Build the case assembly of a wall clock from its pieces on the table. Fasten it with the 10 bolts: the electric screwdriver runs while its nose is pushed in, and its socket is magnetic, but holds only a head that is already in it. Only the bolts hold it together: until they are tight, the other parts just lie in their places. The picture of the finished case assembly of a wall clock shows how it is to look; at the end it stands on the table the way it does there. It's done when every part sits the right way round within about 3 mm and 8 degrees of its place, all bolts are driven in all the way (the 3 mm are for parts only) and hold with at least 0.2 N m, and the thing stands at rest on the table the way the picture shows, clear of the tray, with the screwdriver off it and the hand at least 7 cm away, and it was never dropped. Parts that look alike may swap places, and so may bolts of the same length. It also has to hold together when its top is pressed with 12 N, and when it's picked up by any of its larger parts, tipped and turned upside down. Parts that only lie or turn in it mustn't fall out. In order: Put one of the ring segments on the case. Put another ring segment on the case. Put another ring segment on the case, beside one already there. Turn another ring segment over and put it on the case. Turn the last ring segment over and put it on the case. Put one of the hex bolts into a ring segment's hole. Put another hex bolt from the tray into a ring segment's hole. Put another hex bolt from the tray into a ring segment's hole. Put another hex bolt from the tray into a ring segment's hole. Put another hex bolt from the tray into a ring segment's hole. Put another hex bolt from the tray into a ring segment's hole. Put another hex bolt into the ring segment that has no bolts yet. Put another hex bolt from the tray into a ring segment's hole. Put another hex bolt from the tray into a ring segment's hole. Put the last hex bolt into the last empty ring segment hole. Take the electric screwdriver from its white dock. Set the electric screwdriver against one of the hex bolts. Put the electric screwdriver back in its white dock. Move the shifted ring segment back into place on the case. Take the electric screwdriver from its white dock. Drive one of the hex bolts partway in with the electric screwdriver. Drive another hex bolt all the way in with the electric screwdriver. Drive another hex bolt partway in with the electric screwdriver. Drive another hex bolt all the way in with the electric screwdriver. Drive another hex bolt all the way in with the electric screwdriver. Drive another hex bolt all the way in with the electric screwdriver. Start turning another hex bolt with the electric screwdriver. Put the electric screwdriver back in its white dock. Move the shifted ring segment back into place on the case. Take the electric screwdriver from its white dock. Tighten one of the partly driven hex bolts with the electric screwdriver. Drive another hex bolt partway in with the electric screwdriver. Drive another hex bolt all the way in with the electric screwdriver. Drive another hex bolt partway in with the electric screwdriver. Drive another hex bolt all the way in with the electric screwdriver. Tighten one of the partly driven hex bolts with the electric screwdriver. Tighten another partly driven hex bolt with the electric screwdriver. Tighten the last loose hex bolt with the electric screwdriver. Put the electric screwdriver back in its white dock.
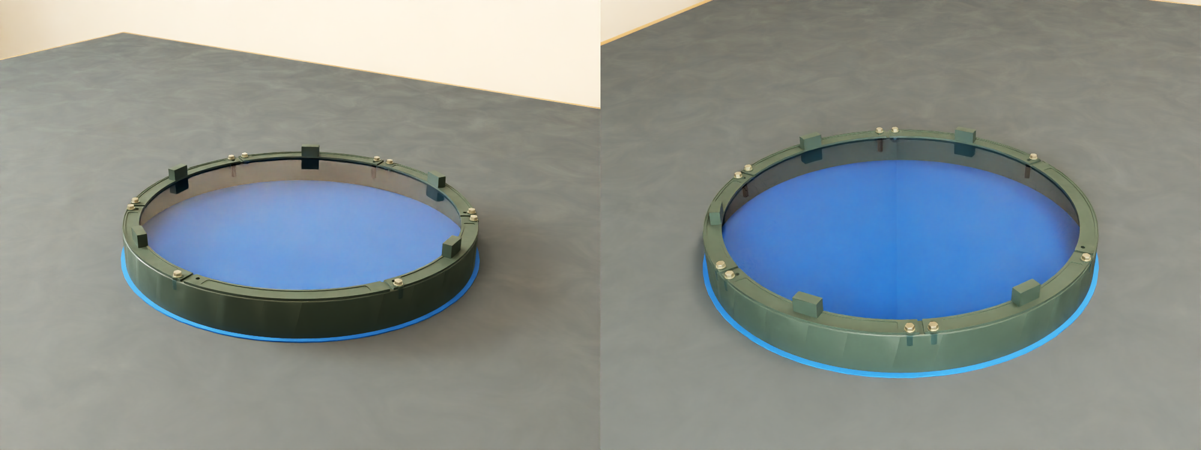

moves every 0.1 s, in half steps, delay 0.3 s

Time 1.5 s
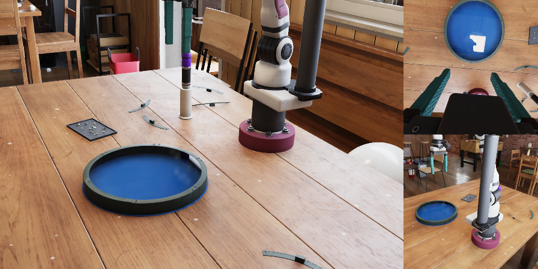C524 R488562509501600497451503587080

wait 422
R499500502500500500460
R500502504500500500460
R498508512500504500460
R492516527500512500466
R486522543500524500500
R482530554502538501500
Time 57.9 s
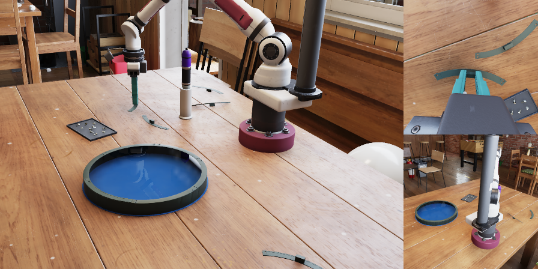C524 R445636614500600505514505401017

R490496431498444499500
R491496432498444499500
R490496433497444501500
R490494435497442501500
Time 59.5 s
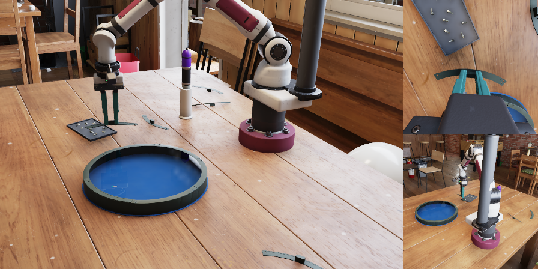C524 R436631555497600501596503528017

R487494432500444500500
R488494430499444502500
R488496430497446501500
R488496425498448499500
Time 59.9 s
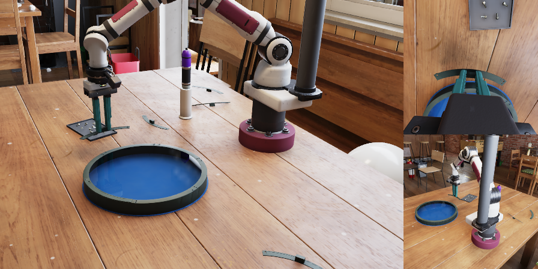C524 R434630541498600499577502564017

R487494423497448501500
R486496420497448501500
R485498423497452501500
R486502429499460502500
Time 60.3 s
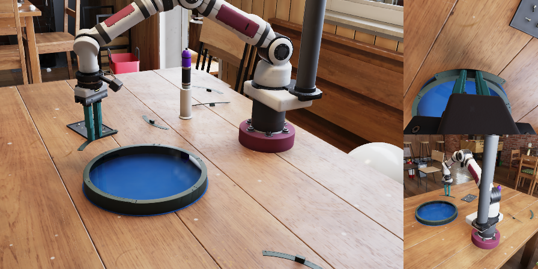C524 R431629525499600498545502589017

R488508441499468502500
R492512464497480501500
R493514483497490501500
R498512492500496500500
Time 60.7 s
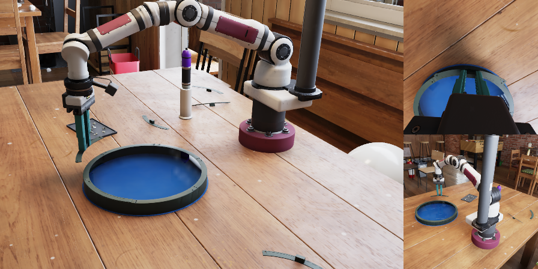C524 R429629509499600498513503599017

R499506497
hold
hold
hold
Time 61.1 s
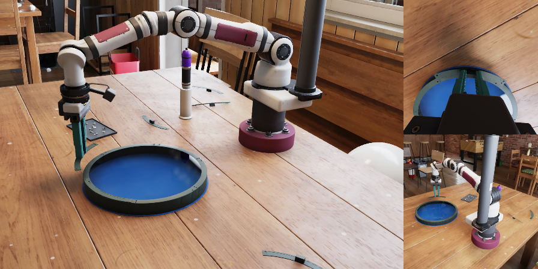C524 R428631506500600497506503600017

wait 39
R503502499
R507504499
R517512498
R526522498
R523526499
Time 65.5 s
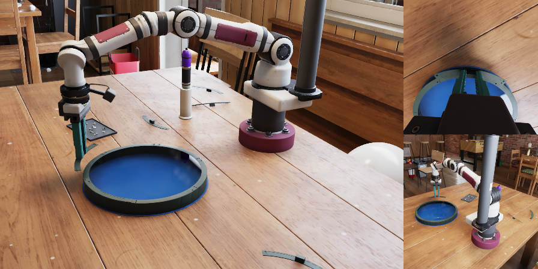C524 R428632506500600497506503600017

R512524499
R504518500
hold
R499502502
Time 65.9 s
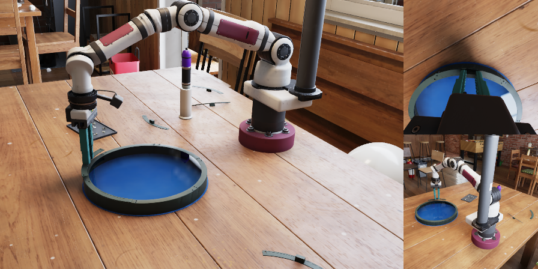C524 R432636505499600497506503600017

hold
hold
hold
hold
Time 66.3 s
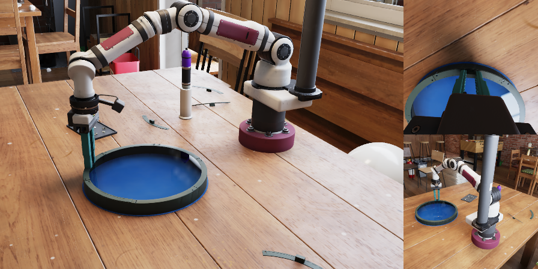C524 R433638505500600497506503600017

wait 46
R500500500500500500515
R500500500500500500508
hold
hold
hold
R500496500
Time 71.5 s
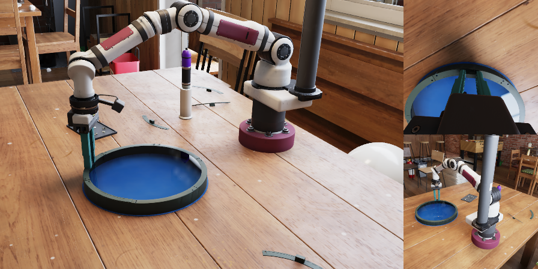C524 R433638505500600497506503600027

R502488501500502500500
R503476506500508500500
R506470519500516500500
R513472543500526500500
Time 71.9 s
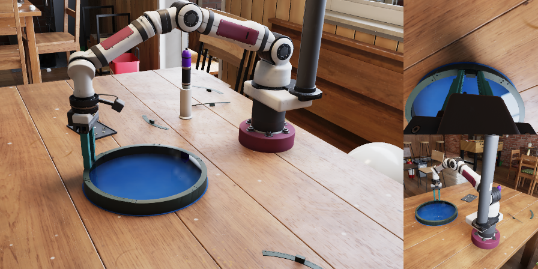C524 R433637506500600497506503600025

R522480564500534500500
R527490576501542498500
R524496581503548499500
R523502579503550499500
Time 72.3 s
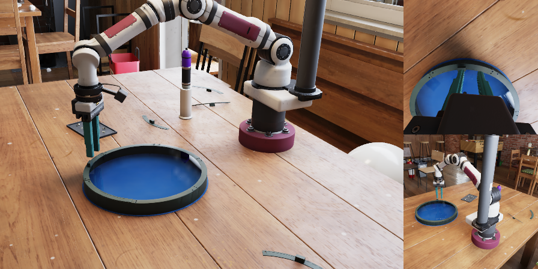C524 R435632512498600496521504598025

R524504577501552498505
R524504574501552498500
R524504574503554499500
R523504571503554499500
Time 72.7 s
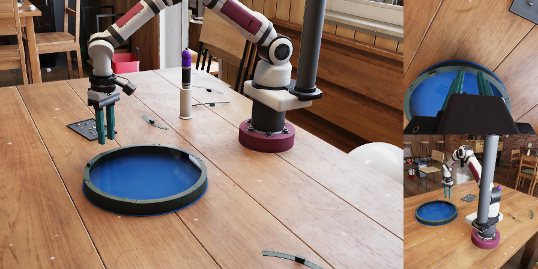C524 R440631528497600497553504585025

R524502570501554498500
R521502570501556498500
R521504570501556498500
R522502569501556498500
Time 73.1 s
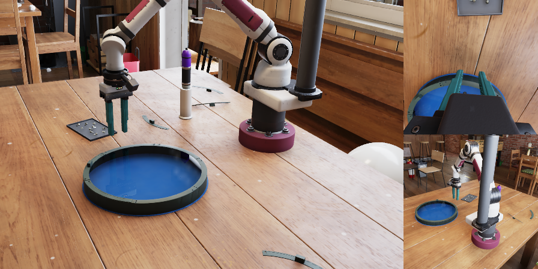C524 R445632544496600498582504558030

R522500564503556499500
R520502563503556499500
R520506563501554498500
R523506567501554498500
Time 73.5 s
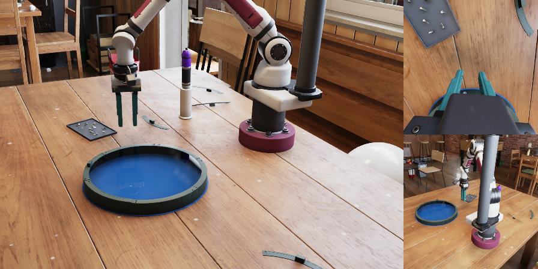C524 R450632560496600500599504515030

R524504570502556501500
R525502572502556501500
R522502573501554498500
R521502570501554498500
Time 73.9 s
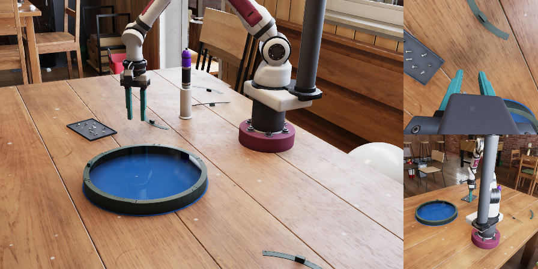C524 R454633574496600501596504474030

R520506568503552499500
R520510563503544499500
R517516552503532499500
R511518533503520499500
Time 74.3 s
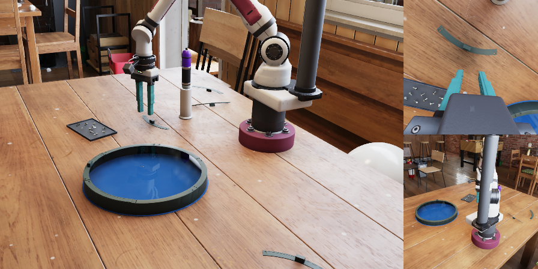C524 R458634588497600502581504442030

R505518516502510501500
R502512505
R502506501
hold
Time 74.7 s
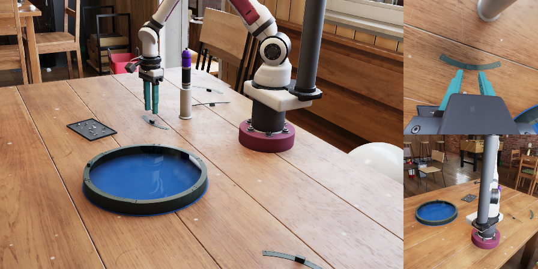C524 R461637597498600503567504426030

hold
hold
hold
hold
hold
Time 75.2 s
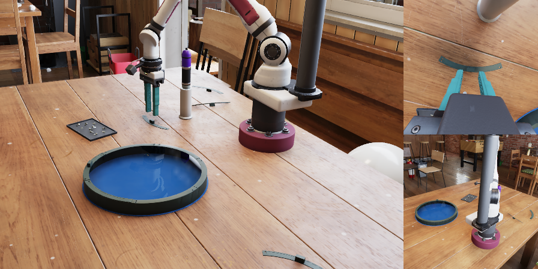C524 R461638597497600504567504426030

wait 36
R500504500
R500510500
R498522499500504500500
R498532499
R500530500500504500500
R500522500500502500500
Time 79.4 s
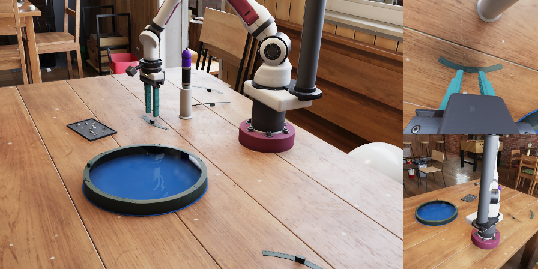C524 R461640597497600504567504426030

R498514499
R498506499
hold
hold
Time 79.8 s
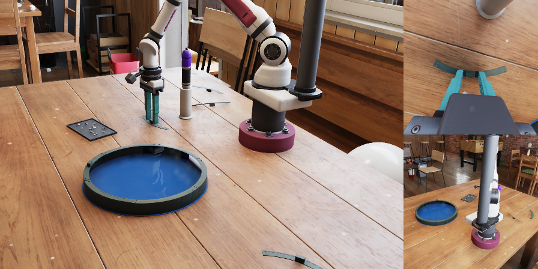C524 R461645597498600503565504424030

R500500500500500500484
hold
hold
hold
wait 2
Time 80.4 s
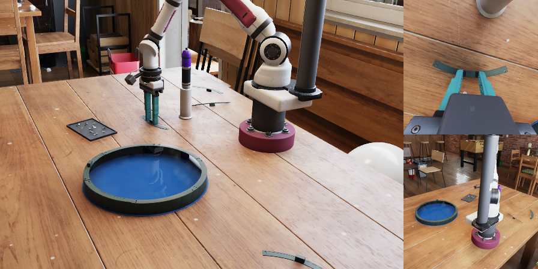C524 R461646597498600504565504424030

R500500500500500500495
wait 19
R500498500
R500494500
R500482500500498500500
R501462498500496500500
R503446486500492500500
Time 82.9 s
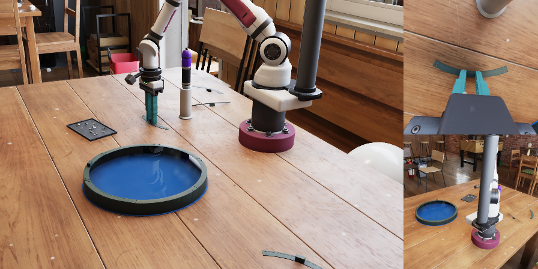C524 R461646597498600504565504424017

R507442463498488499500
R511450438499482497500
R515464417499476497500
R517476402498470499500
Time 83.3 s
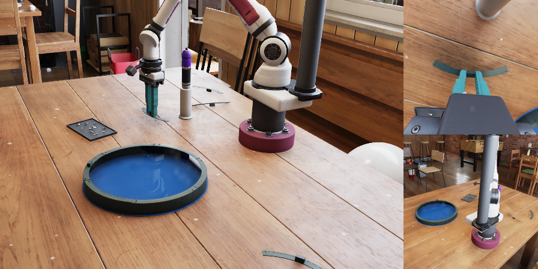C524 R462637595497600504568505427017

R518484396498466499500
R518488396498464499500
R519490397496464498500
R518492396496464498500
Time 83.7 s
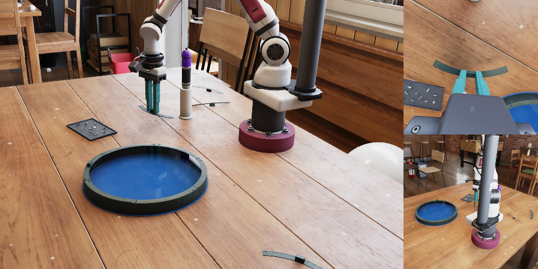C524 R465629577497600504581505442017

R517492398496464498500
R517492398496462498500
R518492396496462498500
R518492396496464498500
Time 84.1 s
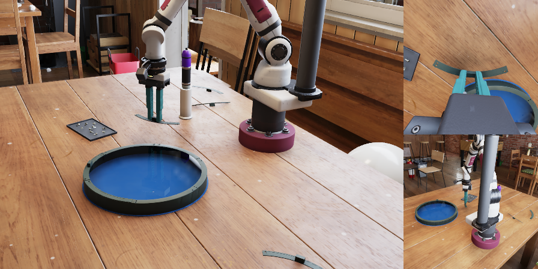C524 R468627555496600504594505465017

R516494395496466500500
R518496396497466501500
R518496396498466499500
R517494398496466498500
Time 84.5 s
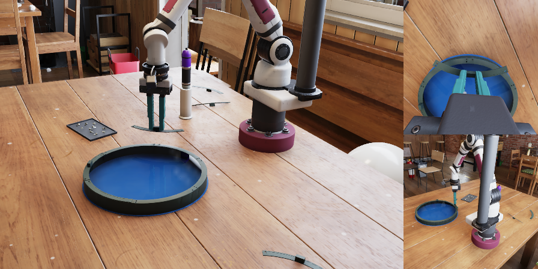C524 R472625533496600502600504491017

R518494396496468498500
R519494394496472498500
R519494394497474501500
R517496393497474501500
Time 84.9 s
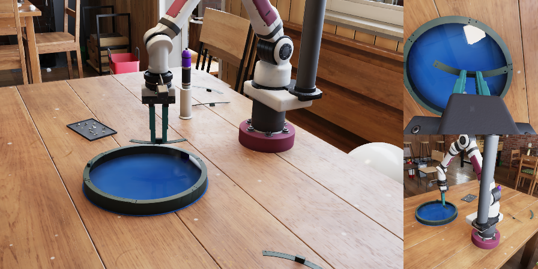C524 R475624511496600501599504516017

R518502391496478498500
R517514402496482498500
R511530424497486501500
R506538451497488501500
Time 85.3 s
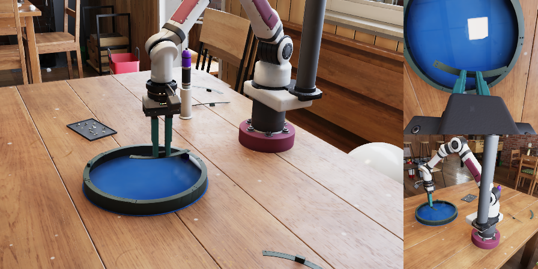C524 R479623488496600501594504535017

R503536474497492501500
R500526491497496501500
R499516497
hold
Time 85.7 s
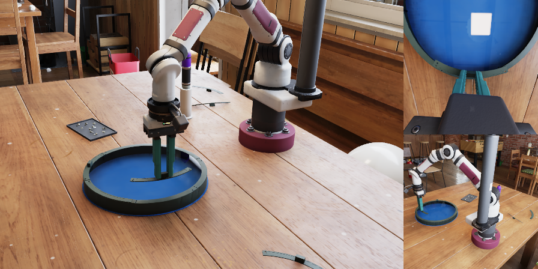C524 R481629474496600500590504544017

hold
hold
hold
hold
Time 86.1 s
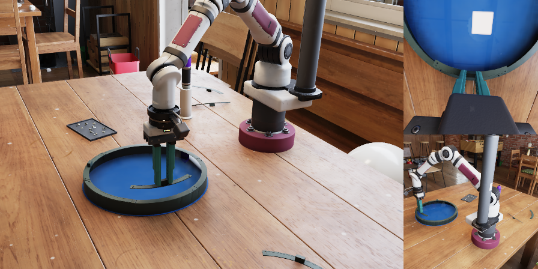C524 R481632474496600499589504544017

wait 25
R500502500
R502502496
R504504493
R508512481
R512520474
R509524480
R506522489498500499500
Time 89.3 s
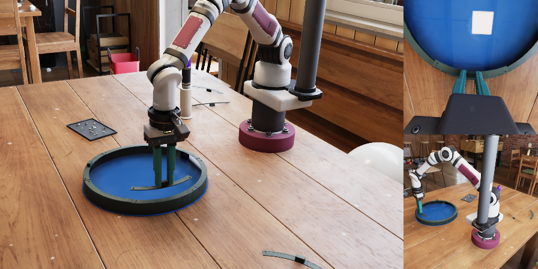C524 R482632473496600499589504544017

R503516495
R499508497
hold
hold
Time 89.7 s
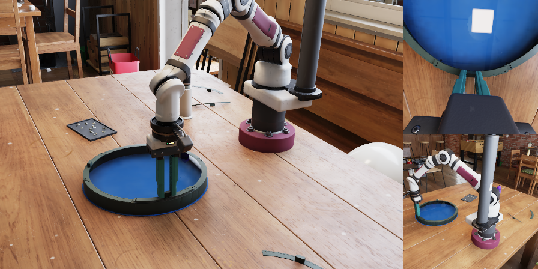C524 R483637469496600499589504544017

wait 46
R500500500500500500514
R500500500500500500508
hold
hold
